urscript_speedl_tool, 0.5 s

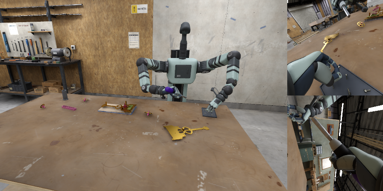R 223 352 921, 43 44 -78, 70 -72 -2, 0, tips 30 55 86, 17 30 59, 5 30 59, -8 26 55. L 456 492 1022, -38 89 26, 60 2 80, 0, tips 15 -33 90, 16 -43 92, 6 -38 53, -8 -36 47. Base. Camera 526, 0 34 94, 100 0 0

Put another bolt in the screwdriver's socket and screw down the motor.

speedl(in_tool([0.043, 0.025, 0.035, 0.00, 0.00, 0.00]), a=5) # right
rq_move(255) # right
set_thumb([0.000, 0.000, 0.000]) # right
set_index([0.000, 0.000, 0.000]) # right
set_middle([0.000, 0.000, 0.000]) # right
set_ring([0.002, 0.000, -0.002]) # right
speedl(in_tool([0.016, 0.004, -0.008, 0.13, 0.19, -0.41]), a=5) # left
rq_move(254) # left
set_thumb([0.000, 0.000, 0.000]) # left
set_index([0.000, 0.000, 0.000]) # left
set_middle([0.000, 0.000, 0.000]) # left
set_ring([0.000, 0.000, 0.000]) # left
set_base([0.000, 0.000, 0.000])
